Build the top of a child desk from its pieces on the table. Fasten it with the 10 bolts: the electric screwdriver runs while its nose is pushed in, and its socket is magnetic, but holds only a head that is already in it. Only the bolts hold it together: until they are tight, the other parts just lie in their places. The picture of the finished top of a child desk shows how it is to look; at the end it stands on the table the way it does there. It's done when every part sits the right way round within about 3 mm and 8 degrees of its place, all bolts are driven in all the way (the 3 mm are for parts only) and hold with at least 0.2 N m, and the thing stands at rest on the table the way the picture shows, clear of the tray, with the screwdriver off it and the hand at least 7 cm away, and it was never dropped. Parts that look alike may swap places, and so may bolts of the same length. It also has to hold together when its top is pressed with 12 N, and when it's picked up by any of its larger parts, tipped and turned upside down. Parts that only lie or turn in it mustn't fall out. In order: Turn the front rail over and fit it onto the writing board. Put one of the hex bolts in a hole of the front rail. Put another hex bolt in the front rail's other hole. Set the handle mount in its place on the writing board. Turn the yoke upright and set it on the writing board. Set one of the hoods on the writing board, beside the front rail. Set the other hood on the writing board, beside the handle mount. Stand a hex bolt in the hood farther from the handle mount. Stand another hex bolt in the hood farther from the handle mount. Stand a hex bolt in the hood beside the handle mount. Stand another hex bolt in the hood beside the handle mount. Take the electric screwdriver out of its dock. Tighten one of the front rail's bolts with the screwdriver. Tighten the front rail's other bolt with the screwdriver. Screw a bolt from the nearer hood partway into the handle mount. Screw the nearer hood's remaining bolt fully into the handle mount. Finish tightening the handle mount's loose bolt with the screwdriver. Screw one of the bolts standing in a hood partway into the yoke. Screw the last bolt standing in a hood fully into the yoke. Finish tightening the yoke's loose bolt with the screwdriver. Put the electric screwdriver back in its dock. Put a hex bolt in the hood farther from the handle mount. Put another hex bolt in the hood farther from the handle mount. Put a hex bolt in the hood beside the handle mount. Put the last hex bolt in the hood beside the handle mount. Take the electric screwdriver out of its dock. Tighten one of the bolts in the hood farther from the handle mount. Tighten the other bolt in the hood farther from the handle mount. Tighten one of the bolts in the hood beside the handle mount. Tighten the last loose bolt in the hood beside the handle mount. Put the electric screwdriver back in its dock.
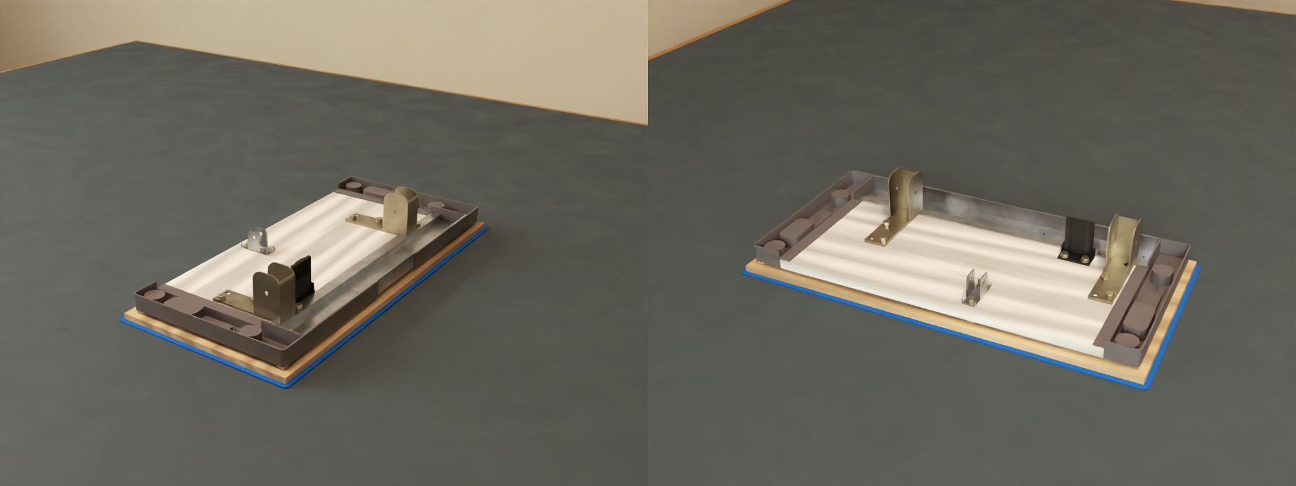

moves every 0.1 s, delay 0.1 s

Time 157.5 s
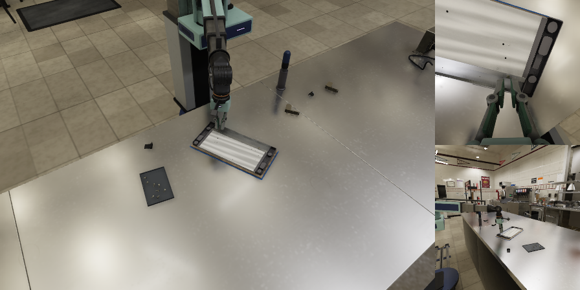C548 R503710467497599488403500525011e502652499

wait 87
R499499499500500500525
R495498498500497500500
R489497497501494500500
R480496495501487500500
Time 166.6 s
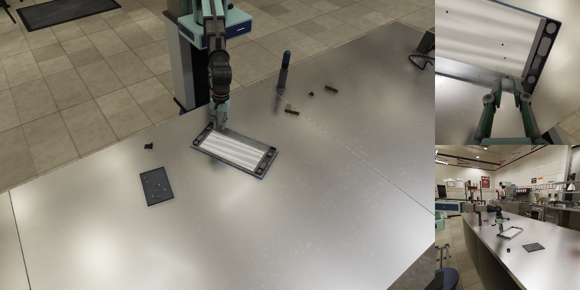C548 R502710467497599488402500522037e501652499

R470495492502481499500
R459493489503473499500
R450492487503468498500
R443493485502463497500
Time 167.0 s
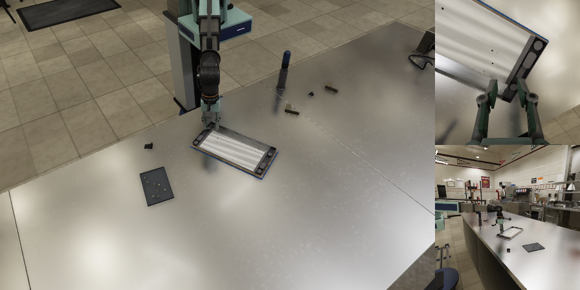C548 R490708464501600491400501495036e489650494

R439495485502460496500
R438497485501458495500
R437499485500457495500
R437500485498457494500
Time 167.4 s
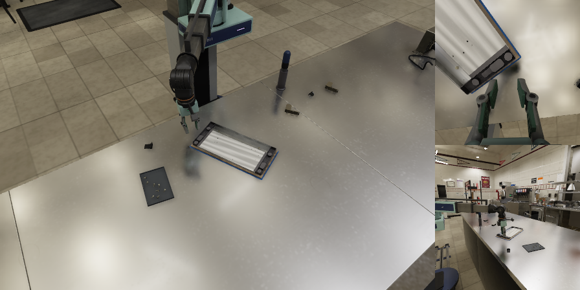C548 R469706459510599495414506450036e467649486

R437501485497457493500
R437502485495456493500
R438503484494456492500
R439504484493458492500
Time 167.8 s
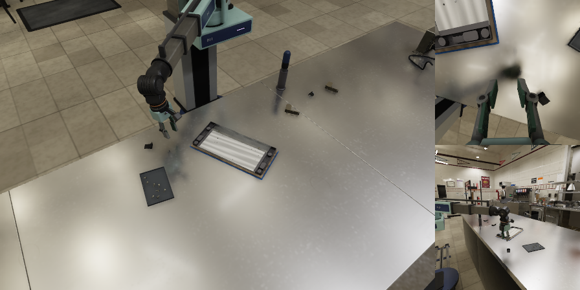C548 R448707454520598499450509414036e443650478

R442505485492460492500
R449506487492465492500
R458506490492471493500
R470505493494479495500
